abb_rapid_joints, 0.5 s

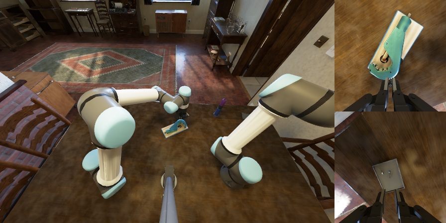R joints -49 20 104 121 80 -108, 556 -721 98, 8 16 -98, -86 52 1, 20. L joints 40 24 97 122 90 9, 446 -74 111, 1 -1 -100, 51 86 0, 6. Camera -85 5 857, 61 4 -79, 6 -100 0
T_ROB_R: MoveAbsJ [-48.8,20.0,104.5,120.8,80.4,-108.1], vmax, fine, tool0;
T_ROB_R: g_MoveTo 20.0;
T_ROB_L: MoveAbsJ [39.6,24.1,96.8,121.5,89.9,8.7], vmax, fine, tool0;
T_ROB_L: g_MoveTo 5.9;

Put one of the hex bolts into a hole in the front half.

T_ROB_R: MoveAbsJ [-48.9,21.2,105.5,123.5,80.4,-108.5], vmax, fine, tool0;
T_ROB_R: g_MoveTo 20.6;
T_ROB_L: MoveAbsJ [39.5,25.3,97.1,121.9,89.8,8.7], vmax, fine, tool0;
T_ROB_L: g_MoveTo 0.1;
